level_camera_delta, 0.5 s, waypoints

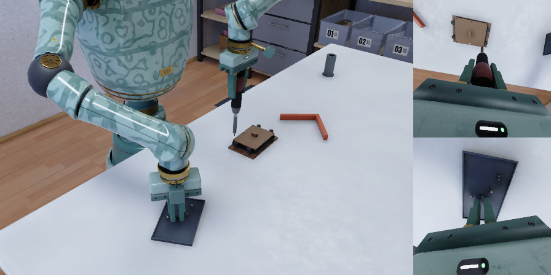R -69 659 659, 0 100 0, 98 0 18, 10. L 85 495 980, -1 100 1, -67 0 -74, 34. Base. Camera 1446, 0 55 83, 100 0 0

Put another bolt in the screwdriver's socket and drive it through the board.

R502501500500493500501 L500499500500500500490 B500500500
